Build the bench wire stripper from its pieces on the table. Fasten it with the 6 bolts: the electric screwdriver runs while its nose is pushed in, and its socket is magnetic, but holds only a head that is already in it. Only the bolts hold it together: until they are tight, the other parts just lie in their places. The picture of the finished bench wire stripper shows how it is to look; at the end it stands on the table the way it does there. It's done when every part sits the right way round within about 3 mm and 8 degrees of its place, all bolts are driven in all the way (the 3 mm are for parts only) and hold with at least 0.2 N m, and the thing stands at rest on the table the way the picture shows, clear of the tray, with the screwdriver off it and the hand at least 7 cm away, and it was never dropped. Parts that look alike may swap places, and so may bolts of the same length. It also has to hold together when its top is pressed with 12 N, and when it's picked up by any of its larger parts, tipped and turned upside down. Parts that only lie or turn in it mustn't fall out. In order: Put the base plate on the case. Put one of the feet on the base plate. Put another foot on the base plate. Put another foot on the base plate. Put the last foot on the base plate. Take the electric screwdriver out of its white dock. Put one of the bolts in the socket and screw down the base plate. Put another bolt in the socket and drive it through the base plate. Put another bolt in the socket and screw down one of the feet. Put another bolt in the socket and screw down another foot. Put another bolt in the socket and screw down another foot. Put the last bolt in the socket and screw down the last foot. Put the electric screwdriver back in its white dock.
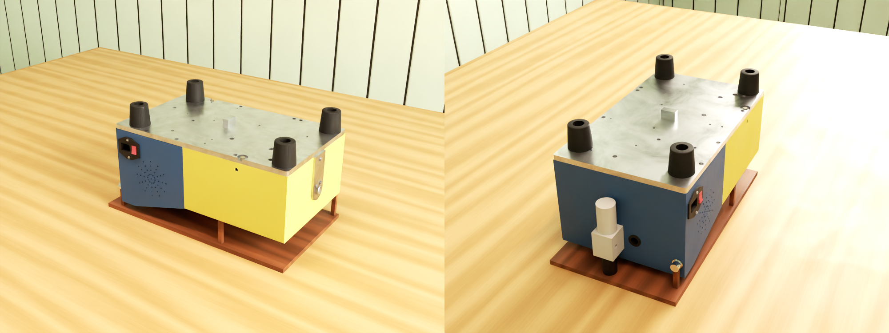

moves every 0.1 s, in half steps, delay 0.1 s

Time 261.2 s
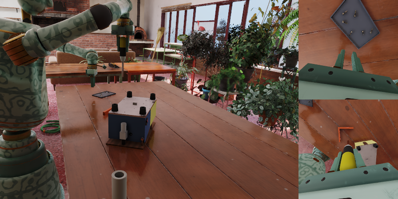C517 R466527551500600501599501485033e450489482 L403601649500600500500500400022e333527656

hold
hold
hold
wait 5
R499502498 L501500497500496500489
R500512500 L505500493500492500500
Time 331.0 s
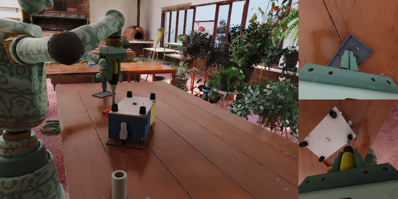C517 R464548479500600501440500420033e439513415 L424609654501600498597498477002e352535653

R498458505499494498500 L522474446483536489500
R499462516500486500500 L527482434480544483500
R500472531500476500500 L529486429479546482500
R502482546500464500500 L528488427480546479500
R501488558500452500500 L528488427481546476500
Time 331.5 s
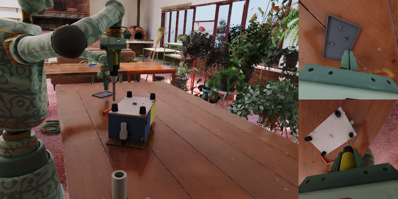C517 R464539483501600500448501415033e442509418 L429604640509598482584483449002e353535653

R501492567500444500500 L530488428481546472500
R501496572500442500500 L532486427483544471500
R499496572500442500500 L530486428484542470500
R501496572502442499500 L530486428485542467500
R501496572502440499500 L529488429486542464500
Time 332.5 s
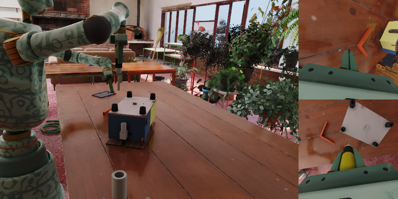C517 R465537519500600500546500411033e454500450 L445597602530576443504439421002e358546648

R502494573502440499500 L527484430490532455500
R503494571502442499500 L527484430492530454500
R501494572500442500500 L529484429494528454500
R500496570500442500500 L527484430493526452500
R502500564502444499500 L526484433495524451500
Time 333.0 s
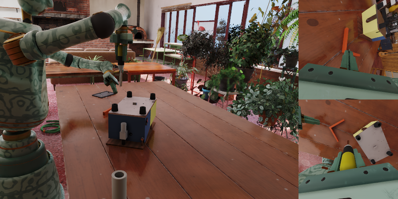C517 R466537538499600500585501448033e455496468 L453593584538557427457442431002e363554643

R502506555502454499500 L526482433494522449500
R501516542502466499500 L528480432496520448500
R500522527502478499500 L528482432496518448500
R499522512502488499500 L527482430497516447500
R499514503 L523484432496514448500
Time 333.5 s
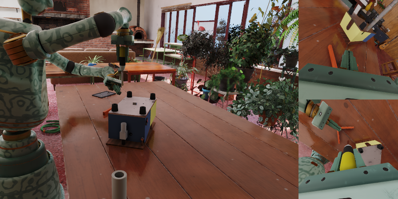C517 R466540551500600501598500482033e454496480 L461588566544535417423467446002e368565633

R500506500 L522486442496510453500
L517488455499506462500
R497498499 L511490469500502473500
L506494481499502485500
R497496499501500502500
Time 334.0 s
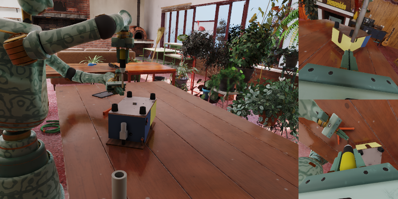C517 R466542552500600501599500484033e454498480 L466585553546516413412498453002e372574622

hold
hold
R499498498
hold
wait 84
R498502501
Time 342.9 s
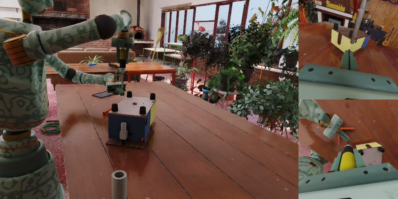C517 R466542552499600502599501484033e454498480 L466585552546515412411499454002e372575621

R500506500
R499512498
R499516498
R500514500
R502510499
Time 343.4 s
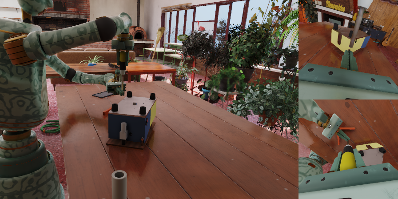C517 R466546552499600502599501484033e455500480 L466585552546515412411499454002e372575621

R499506498 L497496499
R499504498
R497502499
hold
R500500500 L500498500
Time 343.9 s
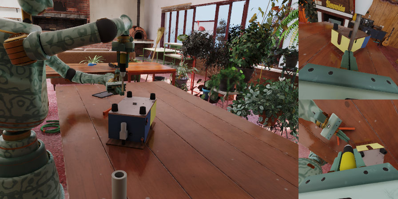C517 R467548552499600502599501484033e455501480 L466585552546515412411499453002e372575621

R500500500
R500500500499506498500
R500500500499512498500
R500500500500514500500
R497500499500514500500
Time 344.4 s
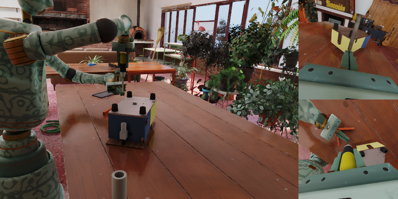C517 R467548552499600501598501479033e455501480 L466585552546515412411499453002e372575621

R496500500499514498500 L497496499499500498500
R495500498500514500500
R498500496500514500500
R500500496500514500500
R501500497500514500500
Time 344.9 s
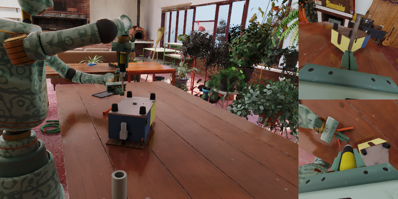C517 R467548552499600502594501467033e456502480 L466585552546515412411500454002e372575621

R500500500499520498500
R500500500499546498500
R500500500499572498500e505518504
R499502498499586498500
R500502500499588498500
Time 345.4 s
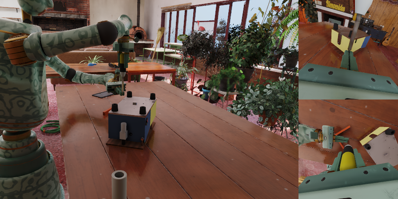C517 R467548552499600502573502432033e456504480 L466585552546515413412500453002e372575621

R499500498499588498500
R497500499499590498500 L497496499
R499502498499590498500
R499500498498588501500
R499500498500588500500
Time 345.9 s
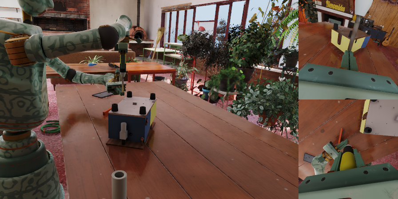C517 R467548551500600501501501400033e457507480 L466585552546515412411500454001e372575622

R497500499500588500500
R499500498500590500500
R499500498498584501500
R499500498498552501500
R497500499499520498500
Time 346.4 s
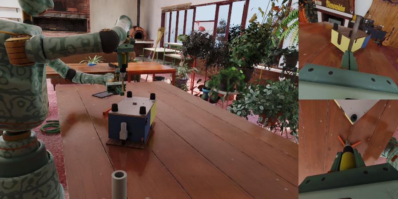C517 R467549551500600501432501427033e457511481 L466585551546515412411500454001e372575622

hold
hold
hold
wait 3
L500498500500500500515
L500498500500500500509
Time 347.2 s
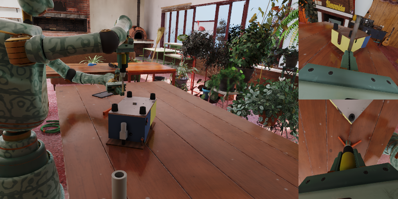C517 R467549551501600501429501429033e457511481 L466585552546515412412500453002e372575622

hold
L497500499
hold
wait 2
R498490501
R497484499
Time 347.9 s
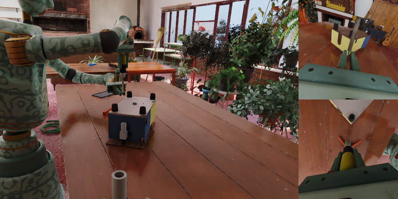C517 R467549551501600500429501429033e457512481 L466585552546515412412500453011e372575622

R497474499
R497472499e497490506
R498476501
R498484501
hold
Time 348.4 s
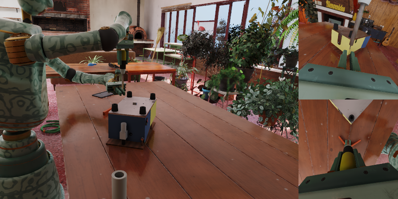C517 R467544551501600501429501429033e457509482 L466585552546515412411500453011e372575621

hold
hold
hold
R499496498
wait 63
R502494495500498500500 L496498502
R508488489500494500500 L495500507499500503500
R521480476500490500500 L491504518498498510500
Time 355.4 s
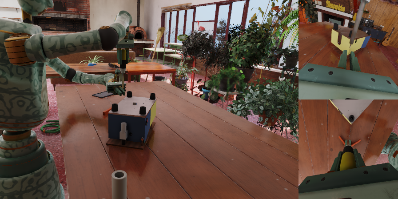C517 R467543551501600500430501429033e457508482 L466585552546515412412500453011e372575621

R534472462500484500500 L488508529498496519500
R547466447500478500500 L484508540498494530500
R558466434500472500500 L482510548497492542500
R564468428500470500500 L479512551496490549500
R568474427500468500500 L480512553496486554500
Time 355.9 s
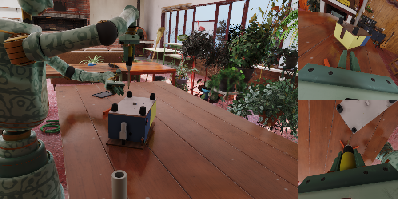C517 R477537540500600501443501418033e457503473 L463587560546523414416480450011e369571628

R569482424499468498500 L483512554495482556500
R570490423499468498500 L483510554495480556500
R569500424499468498500 L482510552496480554500
R567510425500468500500 L481510555496478554500
R560520433500470500500 L481510555498476553500
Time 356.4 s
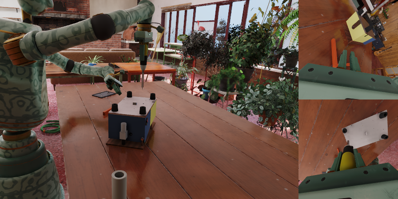C517 R496534520500600501468501405033e456498463 L459591574543542420445442440011e366561638

R550528445499476498500 L481510555498474553500
R536530461499482498500 L481510555500472552500
R520528478 L481510555499470550500
R508518489500496500500 L481508555501468549500
R500508496 L479508556500466547500
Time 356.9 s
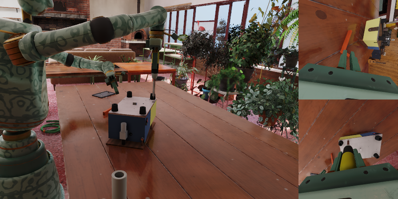C517 R508541508500600501487501401033e456501459 L454594589538559429493425434011e363552644

R497502499 L479508556502464546500
L479512556503462546500e494466514
L481510555502460544500
L481508555503460541500
L479508556503458541500
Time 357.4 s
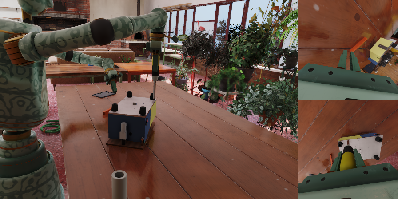C517 R508543507500600501488501401033e456502458 L449596603531574441545434440011e361544648

L479508556505456540500
L479508556506456537500
L481508555508456537500
L480510558509454534500
L480510558508452532500
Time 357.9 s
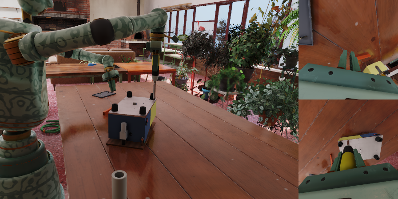C517 R508543507500600501488501401033e456502458 L444599618523586455584459465011e360539650

L480508558509450531500
L479506556511450530500
L479506556512450528500
L479506556513448525500
L481506555514448522500
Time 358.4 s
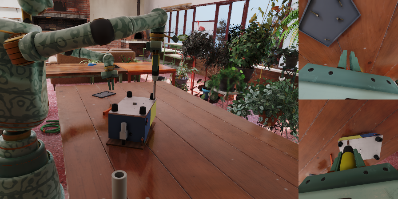C517 R508543507500600501488501401033e456502458 L439601633515595472599486505011e360535651

L481506555514448522500
L480506558516448521500
L480504558516446519500
L481508555516448514500
L482516548515454512500
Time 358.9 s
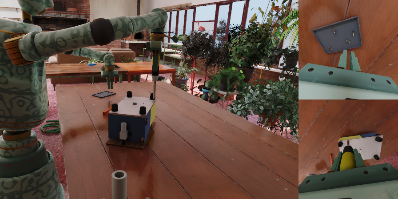C517 R508543508500600501488501401033e456502458 L434603648505599489586501550011e360533651

L485522537514464509500
L491526525510476506500
L492524515506486503500
L497520506
L498512501
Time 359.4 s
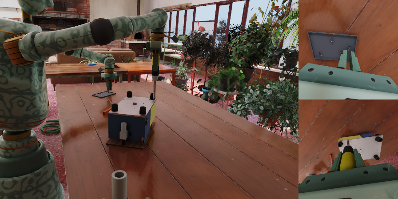C517 R508543507500600501488501401033e456502458 L431609657499600500568501573011e361535650

hold
hold
hold
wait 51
L498500501
L498502501500502500500
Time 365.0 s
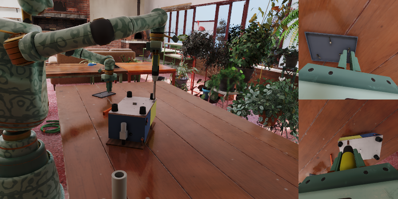C517 R508543508500600501488501401033e456502458 L431611657499600500568500574011e362536650

L500504500500504500500
L499506498500504500500
L499506498500504500500
L498508501
L498508501
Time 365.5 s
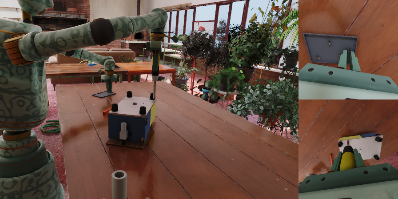C517 R508543508500600501488501401033e456502458 L431612657499600500570501572011e362537650

L499508498
L499506498
L498504501
L500498500
hold
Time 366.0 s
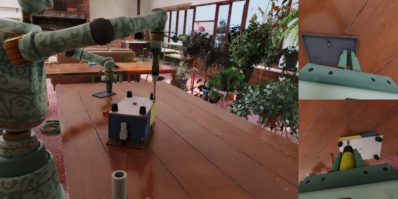C517 R508543507500600501488501401033e456502458 L431614657499600500570500571011e362537649

hold
L497498499
hold
hold
hold
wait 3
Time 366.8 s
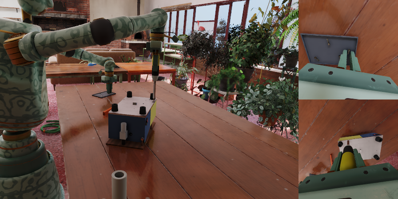C517 R508543507500600501488501401033e456502458 L431614657499600500570501571011e362537649

hold
hold
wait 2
L499498498500500500489
hold
hold
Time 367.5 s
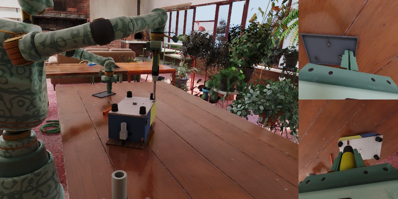C517 R508543508500600501488501401033e456502458 L431614657499600500570501571002e362537649

L498498501
hold
hold
hold
hold
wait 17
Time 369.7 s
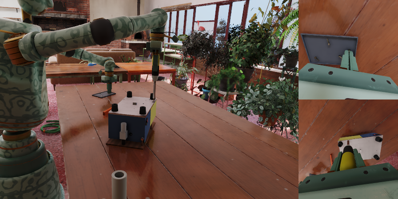C517 R508543508500600501488501401033e456502458 L431614657499600500570501571002e362537649

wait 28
R497500499
R497504499
R497506499
R496506500
R496504500
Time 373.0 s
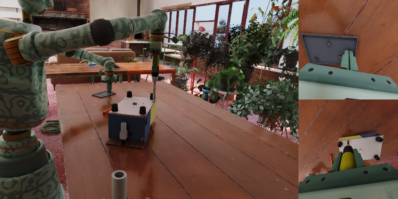C517 R508544507500600501488501401033e456503458 L431614657499600500570501571002e362537649

R497502499
hold
R500502500
R500504500
R498498501
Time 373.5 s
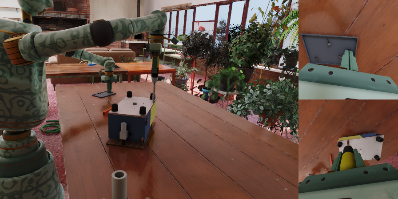C517 R508545507500600501488501401033e457503457 L431614657499600500570501571002e362537649

hold
hold
R499496498
hold
hold
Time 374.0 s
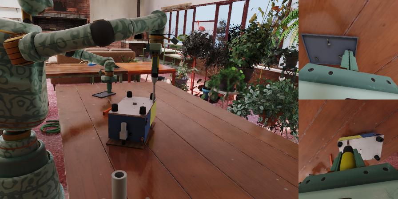C517 R508545508500600501488501401033e457503457 L431614657499600500570501571002e362537649

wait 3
R498496501
hold
hold
R497496499
hold
R497498499
hold
R497500499
R497500499
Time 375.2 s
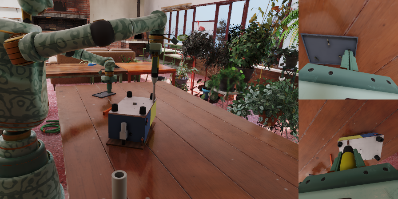C517 R508545508500600501488501401033e457503457 L431614657499600500570501571002e362537649

R498502501
R498502501
R499502498
R499504498
R499504498
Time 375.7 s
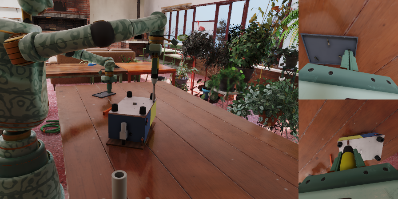C517 R508546508500600501488501401033e457504457 L431614657499600500570501571002e362537649

R497504499
R497502499
R497496499
hold
R500496500
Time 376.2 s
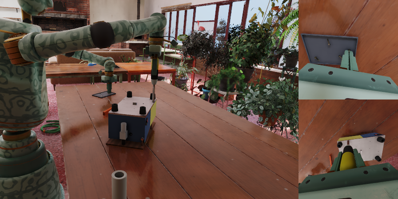C517 R508547508501600501488501401033e457505457 L431614657499600500570501571002e362537649

hold
hold
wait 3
R497498499
R497502499
R499508498
